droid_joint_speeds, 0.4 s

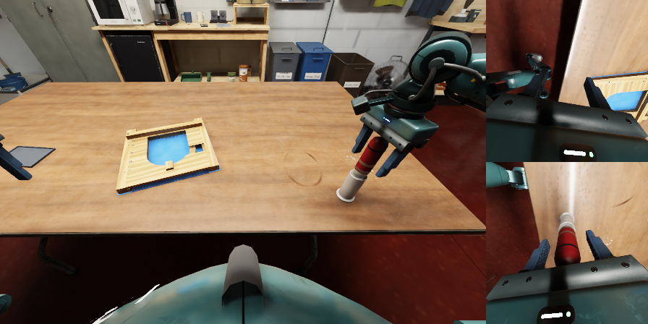R joints 93 64 -79 111 -83 102 -55, 416 -292 141, 0 1 -100, 97 23 0, 70. L joints 47 99 -28 121 -75 103 -63, 299 419 173, 0 1 -100, 100 0 0, 70. Torso joints 254. Base. Head 0 44. Camera 111 0 426, 72 0 -69, 0 -100 0

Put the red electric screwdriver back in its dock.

[0.06, -0.02, 0.04, -0.04, 0.06, 0.09, 0.00, 0.36, 0.00, 0.00, 0.00, 0.00, 0.00, 0.00, 0.00, 0.36, 0.000, 0.000, 0.000, 0.000, 0.00, 0.00]
